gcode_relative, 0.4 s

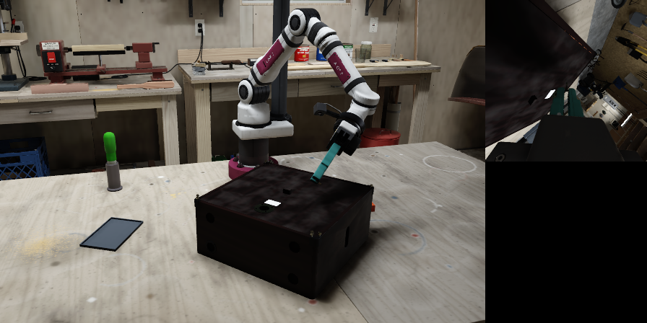R 510 -2 193, 47 -69 -55, 71 -7 70, 6. Camera 1333 -389 553, -91 24 -34, 26 97 0

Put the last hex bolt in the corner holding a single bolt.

G91 G1 X-11.5 Y77.7 Z-7.8 A-18.3 B15.8 C19.6 S0.0
